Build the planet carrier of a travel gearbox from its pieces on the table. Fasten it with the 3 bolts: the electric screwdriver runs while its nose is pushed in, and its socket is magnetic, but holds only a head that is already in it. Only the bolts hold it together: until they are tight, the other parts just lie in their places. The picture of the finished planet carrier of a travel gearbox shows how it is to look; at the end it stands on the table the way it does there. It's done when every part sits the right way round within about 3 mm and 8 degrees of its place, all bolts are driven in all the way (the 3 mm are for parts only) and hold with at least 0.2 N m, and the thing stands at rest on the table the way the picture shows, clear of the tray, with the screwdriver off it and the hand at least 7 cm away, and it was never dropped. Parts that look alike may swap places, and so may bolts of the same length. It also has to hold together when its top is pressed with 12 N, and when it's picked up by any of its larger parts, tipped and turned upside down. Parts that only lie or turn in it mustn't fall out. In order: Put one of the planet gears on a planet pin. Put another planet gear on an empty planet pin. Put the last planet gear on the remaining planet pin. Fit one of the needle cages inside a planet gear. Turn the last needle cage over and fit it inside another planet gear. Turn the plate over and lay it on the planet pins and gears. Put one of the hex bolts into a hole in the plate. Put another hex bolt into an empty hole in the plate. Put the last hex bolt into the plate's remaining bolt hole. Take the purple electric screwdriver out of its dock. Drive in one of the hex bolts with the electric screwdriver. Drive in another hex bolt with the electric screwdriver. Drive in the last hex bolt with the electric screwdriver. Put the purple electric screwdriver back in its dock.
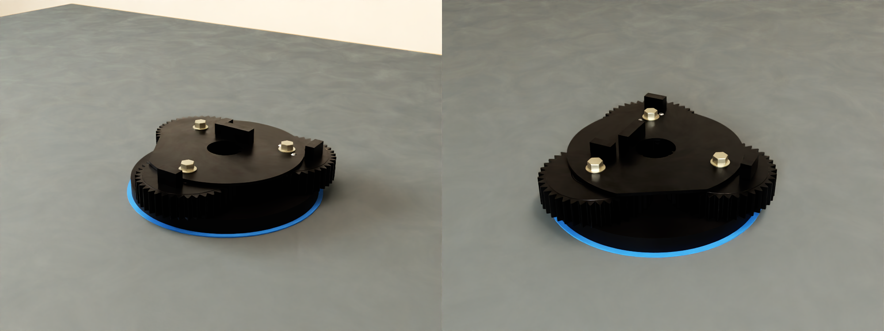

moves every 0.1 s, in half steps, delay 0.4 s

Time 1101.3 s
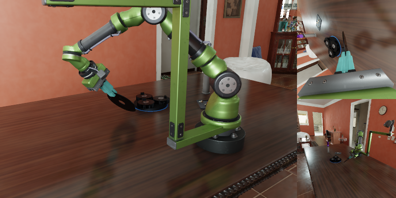C520 R466576475552574542454566441002e504499438

R500506500502500499500
hold
hold
hold
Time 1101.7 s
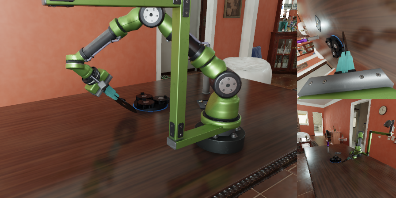C520 R467582479552571547447570452002e502501438

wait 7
R500500500
R500504500
R500506500
R500508500
R500508500
R502506499
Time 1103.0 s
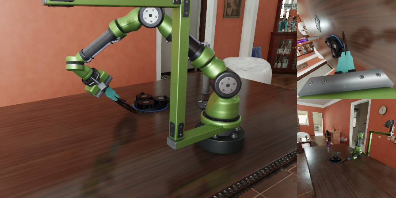C520 R467582479552571547447570452002e502501438

R502504499
R500504500
hold
R500502500
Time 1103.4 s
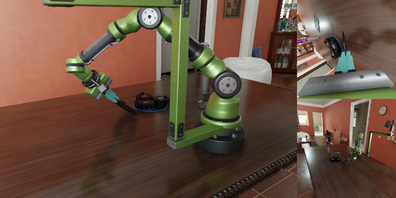C520 R467584479552571547448571452002e501502438

hold
hold
hold
hold
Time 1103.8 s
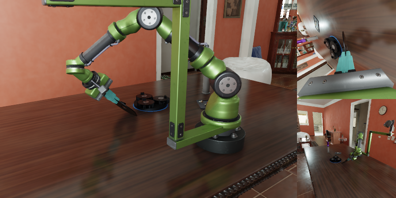C520 R467585479552571547448571453002e501502438

hold
R501502502500500500540
R501502502500500500540
R501502502500500500540
R501502502500500500540
R501502502500500500540
R500500500500500500540
R500500500501500502527
hold
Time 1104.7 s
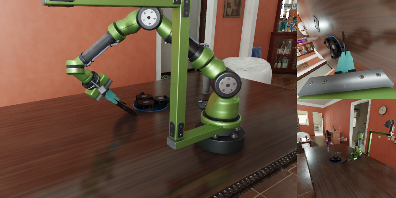C520 R467585479553571548448571453015e501503438

hold
hold
hold
hold
